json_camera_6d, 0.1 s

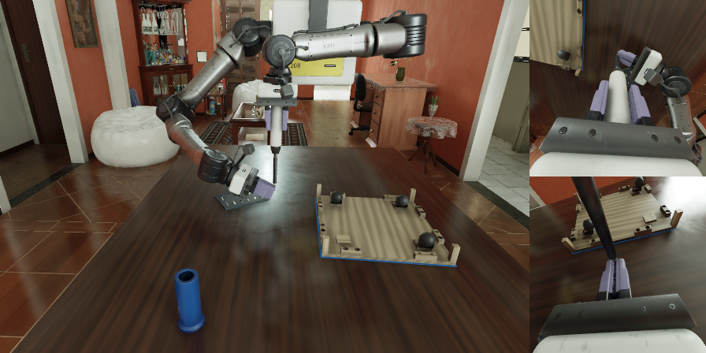R 13 40 896, 92 40 -2, -18 38 -91, 2. L 29 -133 818, -1 92 39, -100 -2 1, 30. Base. Camera 466, 1 -92 -39
{"right": {"position": [0.013, 0.040, 0.896], "rotation": [0.353, -0.834, -0.425, -0.181, 0.385, -0.905], "gripper": 0.002}, "left": {"position": [0.029, -0.133, 0.818], "rotation": [-0.013, 0.390, -0.921, -1.000, -0.016, 0.007], "gripper": 0.030}, "base": [0.000, 0.000, 0.000]}

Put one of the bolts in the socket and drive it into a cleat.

{"right": {"position": [0.013, 0.038, 0.895], "rotation": [0.353, -0.834, -0.424, -0.181, 0.383, -0.906], "gripper": 0.000}, "left": {"position": [0.030, -0.131, 0.820], "rotation": [-0.013, 0.389, -0.921, -1.000, -0.017, 0.007], "gripper": 0.001}, "base": [0.000, 0.000, 0.000]}
